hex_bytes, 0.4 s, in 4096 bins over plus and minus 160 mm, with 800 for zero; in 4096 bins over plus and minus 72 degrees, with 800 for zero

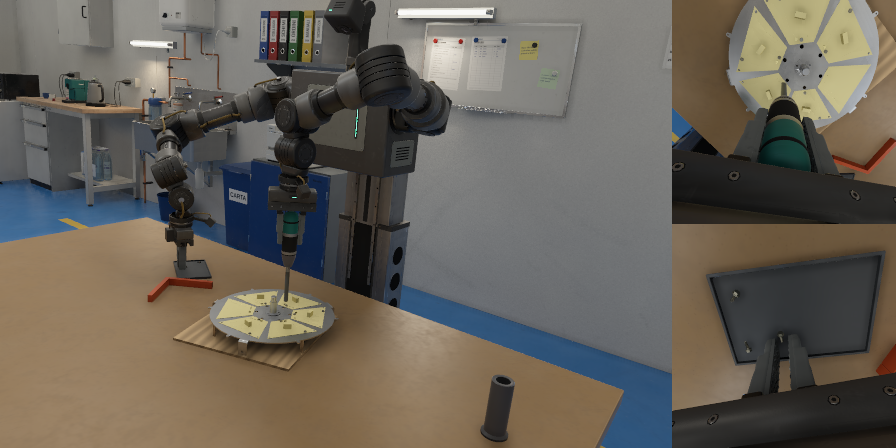R -419 577 1528, 0 100 0, 45 0 -89, 12. L -82 381 1229, -1 100 0, -99 -1 -12, 36. Base. Camera 1353, 2 26 96, 100 -7 0

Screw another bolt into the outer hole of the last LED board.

7FC80480A800800800E47805802663800800800FFF800800800
